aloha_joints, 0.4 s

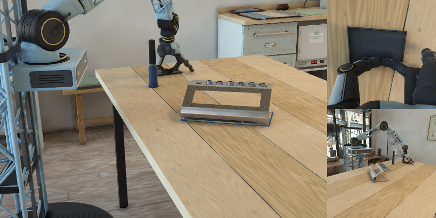R joints -40 58 22 83 -18 29 45, 525 699 11, 1 27 -96, 94 32 10, 0, tips 0 -13 158, 30 111 168, 0 9 160, -30 112 167. Torso joints 465. Camera 409 -1680 579, 3 95 -31, 100 -4 -3
[-0.692, 1.006, 0.385, 1.445, -0.317, 0.515, 0.791, 0.00, 0.000, -0.013, 0.158, 0.030, 0.111, 0.168, 0.000, 0.009, 0.160, -0.030, 0.112, 0.167, 0.465]

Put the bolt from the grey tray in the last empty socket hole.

[-0.687, 1.001, 0.384, 1.453, -0.317, 0.511, 0.788, 0.00, 0.000, -0.012, 0.157, 0.030, 0.110, 0.167, 0.000, 0.008, 0.159, -0.030, 0.111, 0.167, 0.465]
